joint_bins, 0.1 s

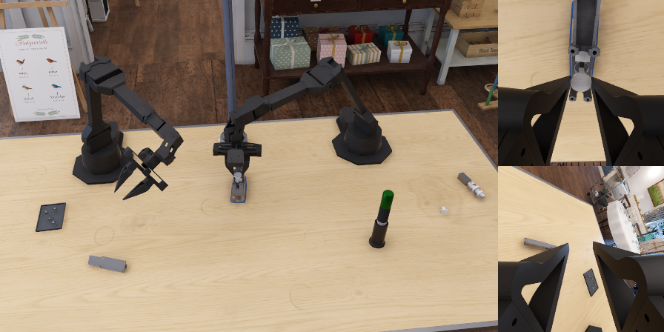R joints 44 13 96 -62 91 -127, 455 -337 220, 49 -74 -45, -24 -61 76, 29. L joints 69 33 67 -4 77 61, 259 -7 91, 7 -2 -100, 15 99 -1, 24. Camera 1480 -94 1152, -76 8 -64, 10 99 0

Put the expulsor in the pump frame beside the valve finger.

128 128 128 128 128 128 113 128 129 130 128 126 128 74
